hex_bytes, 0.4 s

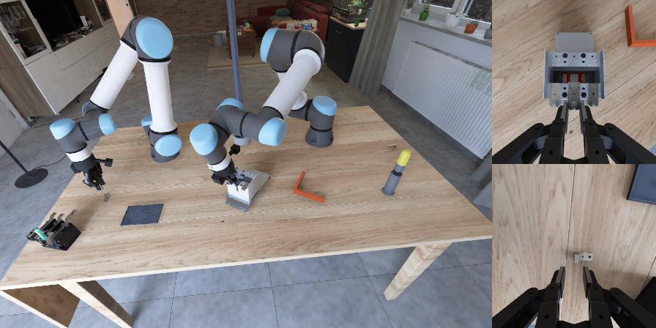R -672 682 717, 1 100 -1, 19 -1 -98, 28. L -84 612 625, 19 93 32, 87 0 -50, 17. Camera 760, -4 65 76, 100 6 0

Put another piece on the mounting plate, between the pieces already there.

7E97ED80E7F27FB81DAD77FF7FE800800800801FEA
